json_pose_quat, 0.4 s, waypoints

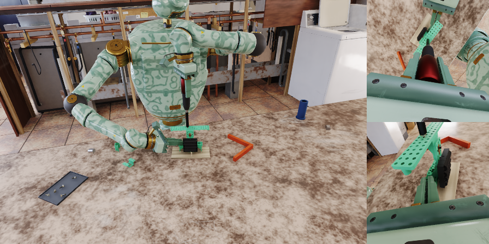R 416 -31 811, -17 93 -33, 98 18 0, 3. L 420 7 1038, 1 1 -100, -98 -18 -1, 35. Base. Camera 1264 -163 1392, -86 16 -49, 21 98 -5
{"right": {"position": [0.416, -0.031, 0.811], "rotation": [0.447, -0.521, -0.625, -0.371], "gripper": 0.003}, "left": {"position": [0.420, 0.007, 1.038], "rotation": [0.006, -0.770, 0.638, 0.000], "gripper": 0.035}, "base": [0.000, 0.000, 0.000]}

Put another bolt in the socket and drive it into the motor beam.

{"right": {"position": [0.416, -0.031, 0.805], "rotation": [0.442, -0.525, -0.628, -0.367], "gripper": 0.006}, "left": {"position": [0.420, 0.007, 1.050], "rotation": [0.004, -0.771, 0.637, -0.001], "gripper": 0.001}}
